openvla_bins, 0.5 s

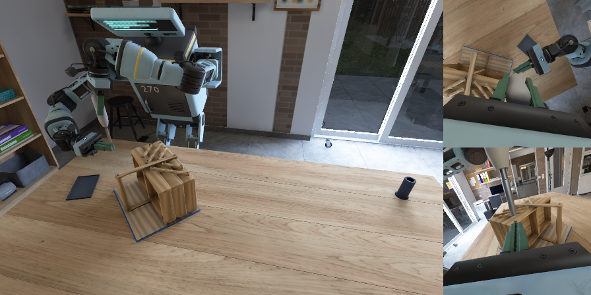R -446 0 959, 98 14 -17, -21 53 -82, 2. L -443 -135 862, -20 89 40, -61 -43 67, 33. Base. Camera 1468, 0 -84 -54

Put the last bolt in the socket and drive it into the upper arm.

128 127 128 128 129 128 10 128 140 136 128 128 128 0 128 128 128
